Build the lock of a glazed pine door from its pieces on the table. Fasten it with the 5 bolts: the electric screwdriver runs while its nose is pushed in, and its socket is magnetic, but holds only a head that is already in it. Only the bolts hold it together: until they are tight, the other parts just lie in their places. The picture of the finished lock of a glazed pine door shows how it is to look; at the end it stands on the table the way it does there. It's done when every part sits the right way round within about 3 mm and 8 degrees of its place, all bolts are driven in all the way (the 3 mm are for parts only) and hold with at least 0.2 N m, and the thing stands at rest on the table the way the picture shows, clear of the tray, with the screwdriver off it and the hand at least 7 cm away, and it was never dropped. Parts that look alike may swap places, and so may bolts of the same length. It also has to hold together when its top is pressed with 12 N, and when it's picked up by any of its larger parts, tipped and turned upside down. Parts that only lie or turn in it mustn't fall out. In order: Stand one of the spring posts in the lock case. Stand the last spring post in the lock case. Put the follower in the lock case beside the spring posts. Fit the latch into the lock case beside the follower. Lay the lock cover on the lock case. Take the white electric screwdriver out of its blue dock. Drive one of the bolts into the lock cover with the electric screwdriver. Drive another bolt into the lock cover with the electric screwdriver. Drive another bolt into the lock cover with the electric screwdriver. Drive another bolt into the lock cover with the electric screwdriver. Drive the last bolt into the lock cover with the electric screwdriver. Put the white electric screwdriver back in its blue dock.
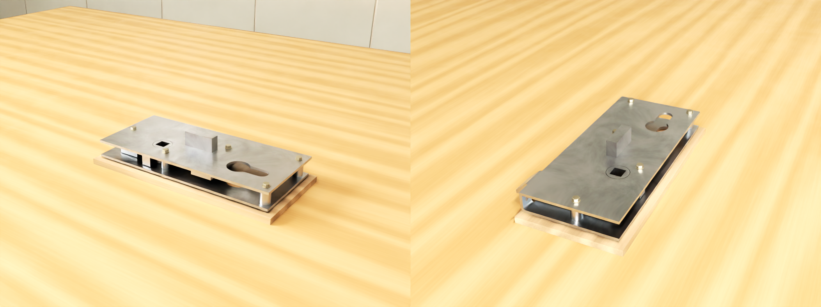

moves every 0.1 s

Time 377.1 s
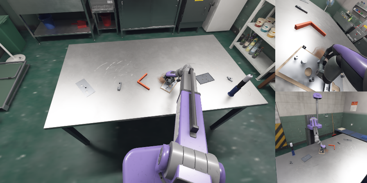C555 R566721430496600497422499563000t518535604i520559603m507533570r492529564l483531557e584663394 E494555

hold
hold
R502501501i500494497
R501501501
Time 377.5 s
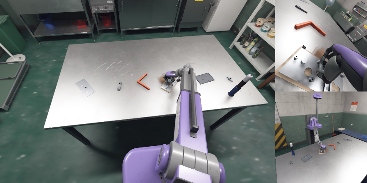C555 R566721430496600497422499563000t519535604i519559603m507533570r492529564l483531557e584663394 E494555

R500501501
Ri501494497
R500501500
R501501499
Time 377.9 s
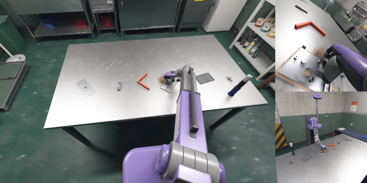C555 R566721430496600497422499563000t519535604i519559603m507533570r492529564l483531557e584663394 E494555

R502501499
hold
R502501500
R502501501
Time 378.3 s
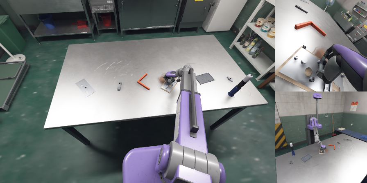C555 R566721430496600497422499563000t518535604i519559603m507533570r492529564l483531557e584663394 E494555

hold
R501501501
R500501501t497502498
hold
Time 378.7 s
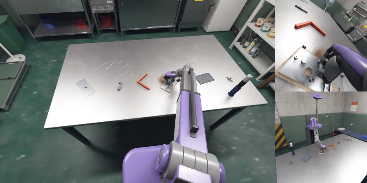C555 R566721430496600497422499563000t519535604i519559603m507533570r492529564l483531557e584663394 E494555

hold
hold
hold
hold
hold
hold
hold
Ri501495498
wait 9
Rt497503498
hold
R501501501501500499500
R500501500
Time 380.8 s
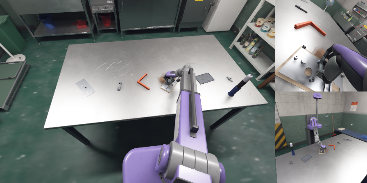C555 R566721430497600497422499563000t518535604i519559603m507533570r492529564l483531557e584663394 E494555

R500501500502500498500
R500501500502500498500
R501500501503500497500
R501500500503500497500
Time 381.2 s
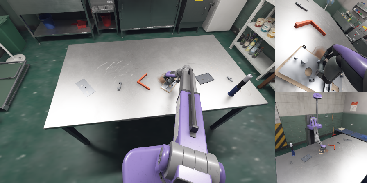C555 R566721430500600500422499563000t518535604i519559604m507533570r492529564l483531557e583663393 E494555

R500500500503499497500
R500501500502499497500
R500501500502500497500
R500501500503500497500
